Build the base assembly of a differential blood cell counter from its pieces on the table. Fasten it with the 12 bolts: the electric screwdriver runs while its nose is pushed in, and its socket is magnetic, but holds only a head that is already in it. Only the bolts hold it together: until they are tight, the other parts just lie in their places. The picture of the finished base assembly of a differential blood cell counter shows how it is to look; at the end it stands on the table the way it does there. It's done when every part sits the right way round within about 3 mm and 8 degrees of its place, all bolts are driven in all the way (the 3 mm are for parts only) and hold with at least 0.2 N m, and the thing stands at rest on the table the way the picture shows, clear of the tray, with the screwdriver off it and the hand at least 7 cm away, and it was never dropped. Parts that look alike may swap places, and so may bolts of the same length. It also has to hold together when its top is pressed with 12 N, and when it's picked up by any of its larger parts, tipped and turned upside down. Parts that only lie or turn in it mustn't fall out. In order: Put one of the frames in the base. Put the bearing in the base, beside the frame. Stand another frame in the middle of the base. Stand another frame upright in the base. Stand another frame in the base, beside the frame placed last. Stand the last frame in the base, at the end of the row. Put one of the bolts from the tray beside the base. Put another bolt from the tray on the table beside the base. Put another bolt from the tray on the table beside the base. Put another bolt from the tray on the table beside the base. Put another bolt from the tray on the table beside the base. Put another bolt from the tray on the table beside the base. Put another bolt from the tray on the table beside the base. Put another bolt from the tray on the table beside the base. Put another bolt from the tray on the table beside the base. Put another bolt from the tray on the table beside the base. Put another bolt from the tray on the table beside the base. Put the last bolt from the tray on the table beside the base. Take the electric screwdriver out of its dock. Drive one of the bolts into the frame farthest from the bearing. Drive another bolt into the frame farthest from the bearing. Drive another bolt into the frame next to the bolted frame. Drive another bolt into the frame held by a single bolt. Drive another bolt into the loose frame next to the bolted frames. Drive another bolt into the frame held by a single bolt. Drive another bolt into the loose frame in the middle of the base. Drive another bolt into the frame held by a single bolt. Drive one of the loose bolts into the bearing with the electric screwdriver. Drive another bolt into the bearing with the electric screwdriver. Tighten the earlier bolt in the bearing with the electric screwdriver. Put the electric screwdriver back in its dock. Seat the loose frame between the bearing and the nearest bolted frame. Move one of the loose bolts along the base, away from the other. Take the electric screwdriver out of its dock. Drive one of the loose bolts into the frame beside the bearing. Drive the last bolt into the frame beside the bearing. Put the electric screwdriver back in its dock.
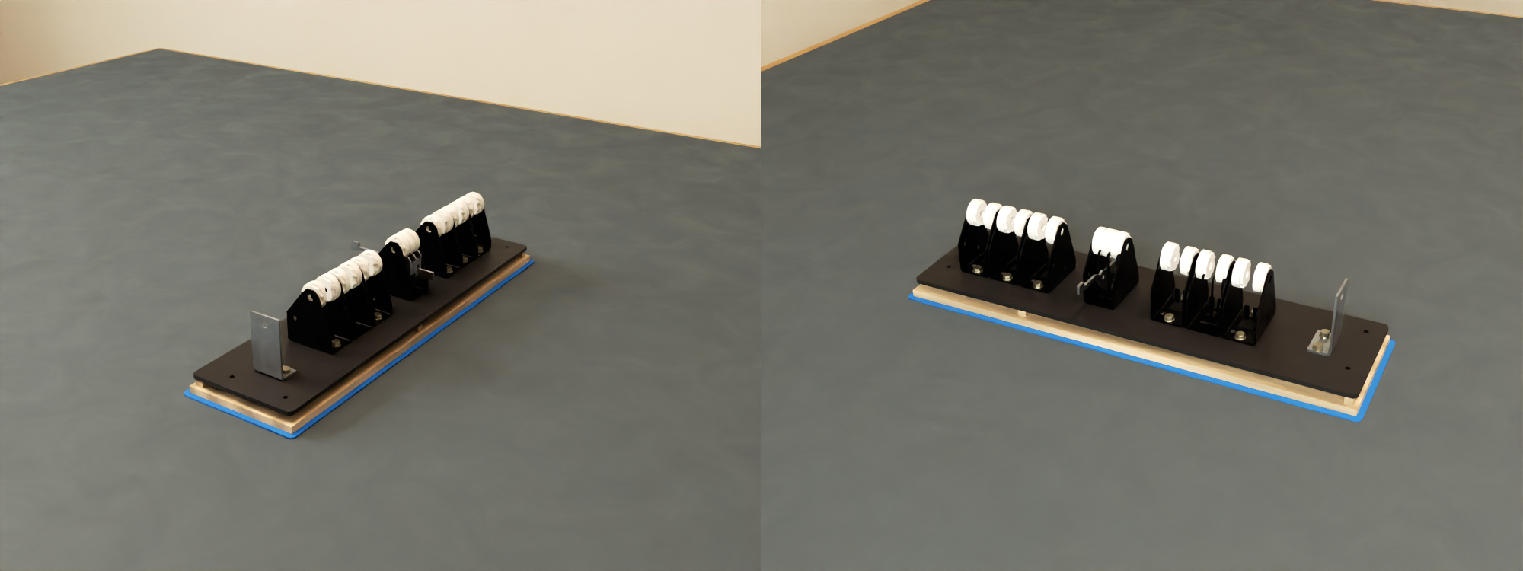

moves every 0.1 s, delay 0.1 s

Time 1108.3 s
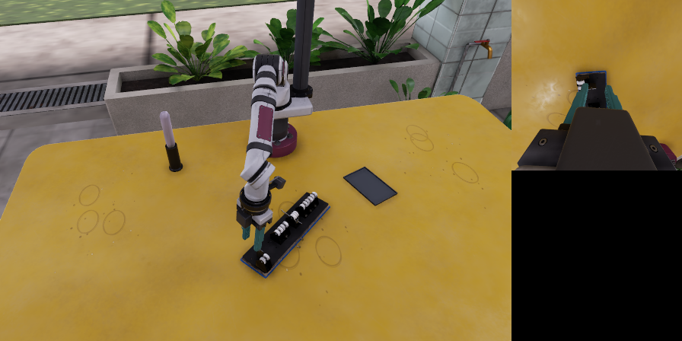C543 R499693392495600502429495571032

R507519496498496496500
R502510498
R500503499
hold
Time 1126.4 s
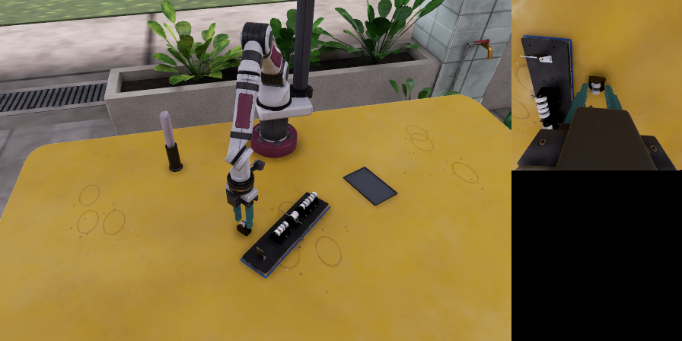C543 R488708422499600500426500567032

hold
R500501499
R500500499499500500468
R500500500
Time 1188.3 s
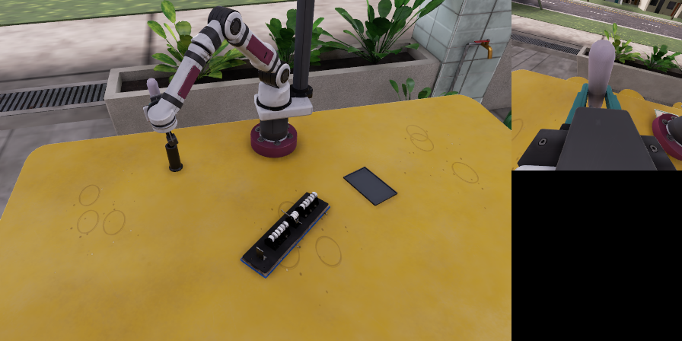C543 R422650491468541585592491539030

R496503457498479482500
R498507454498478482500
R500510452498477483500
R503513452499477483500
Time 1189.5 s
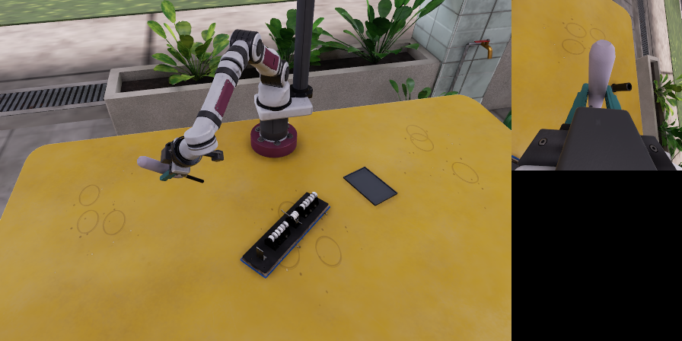C543 R439667428447575539492450586030

R538516459502478488500
R541515464502478488500
R542513466503478488500
R543512468503478489500
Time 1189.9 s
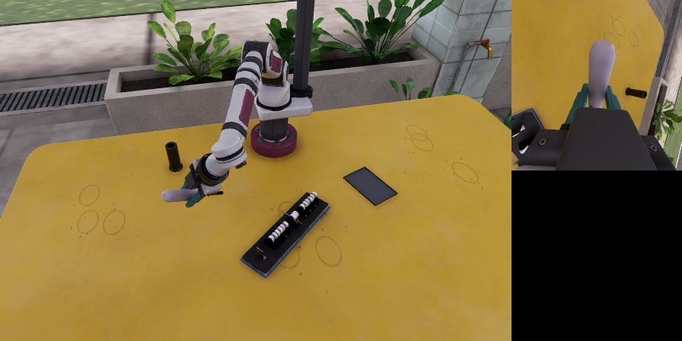C543 R454672413449582526460451577030

R546512472503478489500
R549511476503478489500
R551510477503479490500
R551510479503479490500
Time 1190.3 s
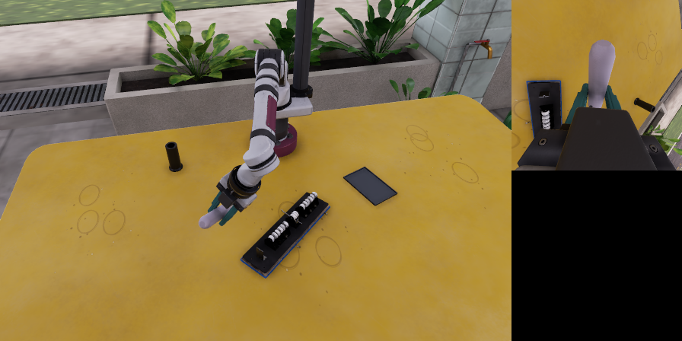C543 R478678400456589514428456553030

R551511483502479490500
R552511486502479491500
R554510488503479491500
R556510490504479491500
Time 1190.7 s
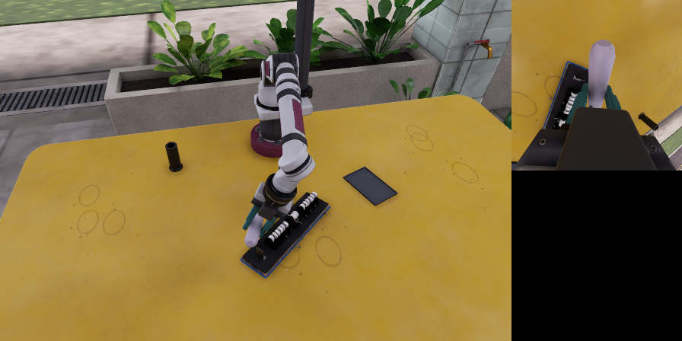C543 R497682394464593506411464529030

R557509495503480492500
R557509499503480492500
R556509502503479491500
R556508504503479491500
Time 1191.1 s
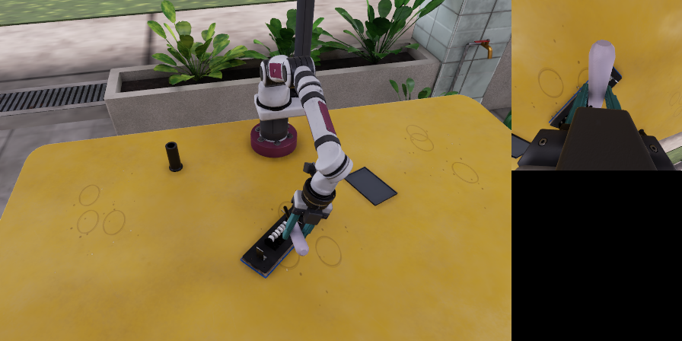C543 R522686392474597501404474497030

R557506507503479492500
R556506511503479492500
R555506513503479492500
R554506514504479492500
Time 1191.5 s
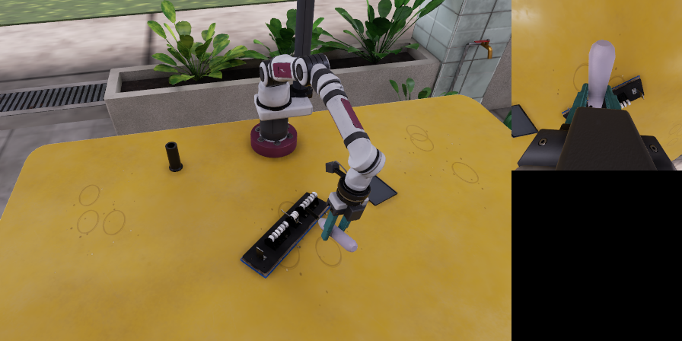C543 R549689397486599499409487462030

R552507517504479492500
R550509520503479492500
R549511523503479493500
R545513524503481493500
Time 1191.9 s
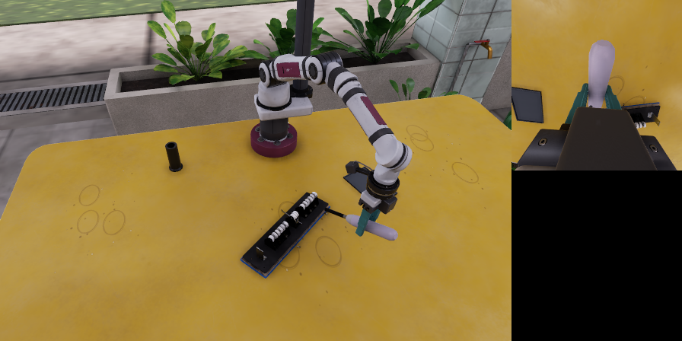C543 R569692404496600500423497437030

R530521522502486494500
R515526517501491496500
R505523511501496498500
R500516506
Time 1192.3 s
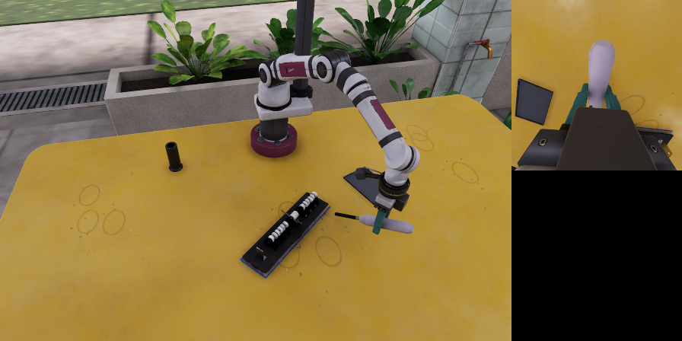C543 R580703412502600502436503423030

R498508503
hold
hold
hold
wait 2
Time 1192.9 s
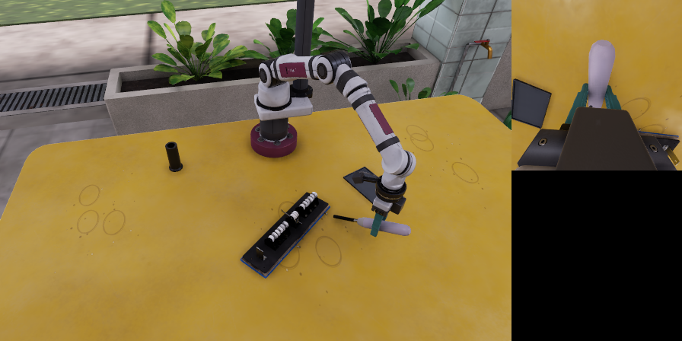C543 R580705413502600503436504423030

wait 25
R498500501
R494501502
R493501503
R494500503
R496500501
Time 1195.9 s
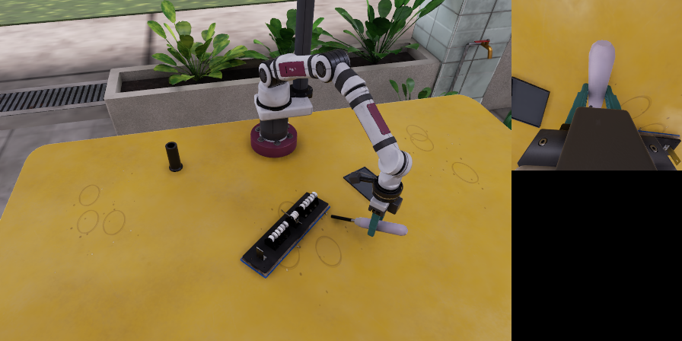C543 R577705414502600503436504423030

R498500501
hold
hold
R499499500
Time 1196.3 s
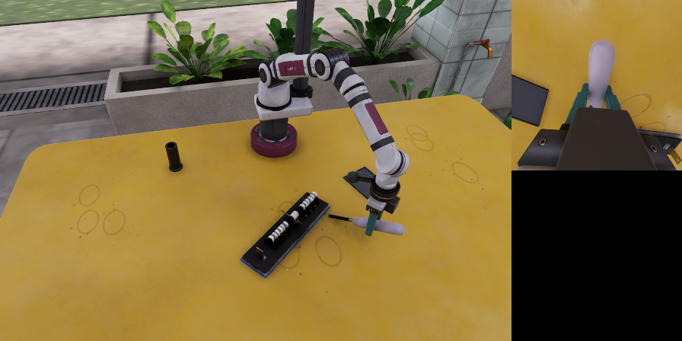C543 R577706415502600503436504423030

hold
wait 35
R500500501
hold
R500500501
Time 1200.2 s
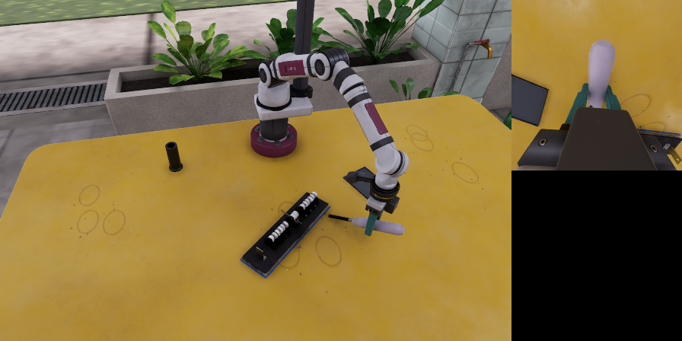C543 R576706415502600503436504423030

R500500500
hold
hold
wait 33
R500499501
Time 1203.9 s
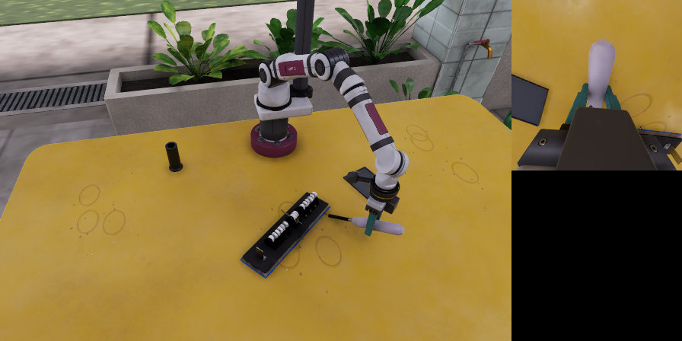C543 R576706415502600503436503423030

R498499502
R496499503
R497499502
R498500502
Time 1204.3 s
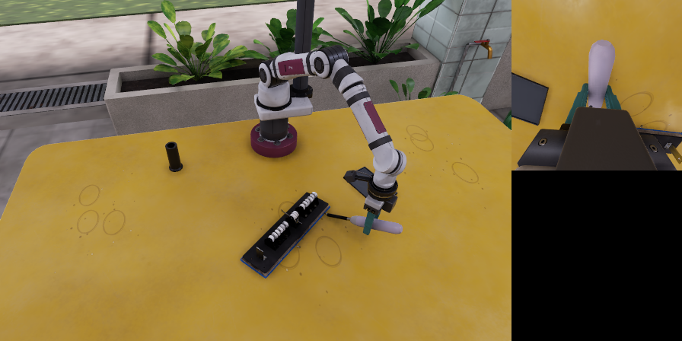C543 R575706416502600503436503423030

hold
R500499501
R499499501
hold
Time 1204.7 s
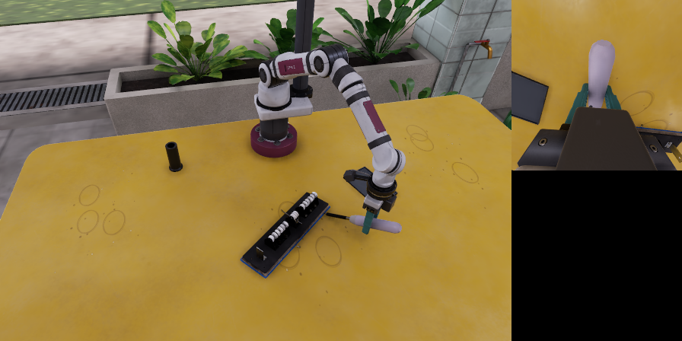C543 R575706416502600503436503423030

R499500500
R499500501
R498500501
R498500501
R498500501
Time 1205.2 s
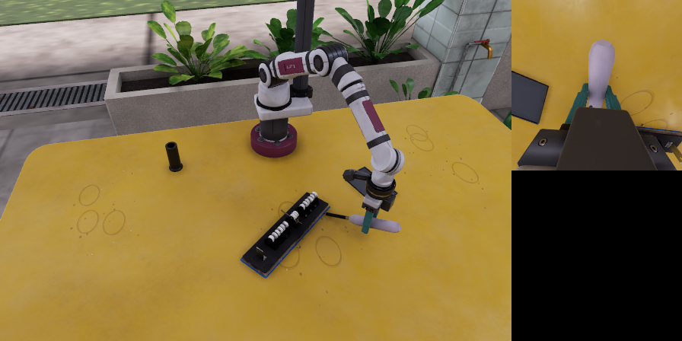C543 R574706417502600503436504423030

R499500501
R500499501
R501498499
R503497497
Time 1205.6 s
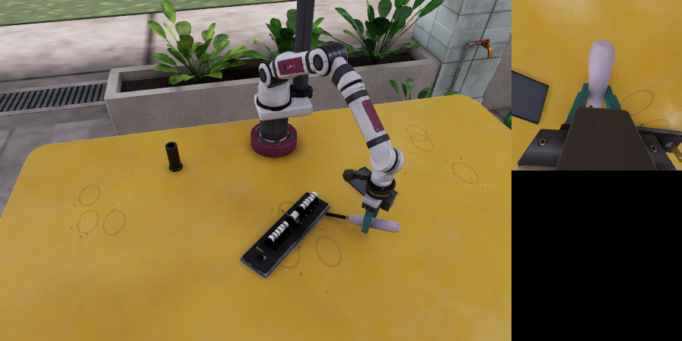C543 R575706417503600502436503423030

R506497495
R508497494
R507496495
hold
